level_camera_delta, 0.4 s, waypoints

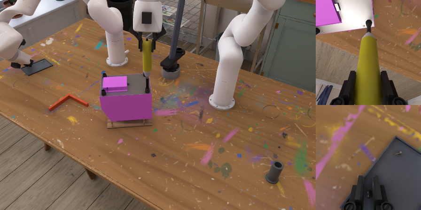R -724 894 1359, 10 76 64, 99 -1 -14, 12. L -36 525 922, -4 96 -29, 100 2 -6, 33. Camera 928, 0 66 75, 100 -1 0

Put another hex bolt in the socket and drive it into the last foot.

R499480491490500501503 L498509500501500499467
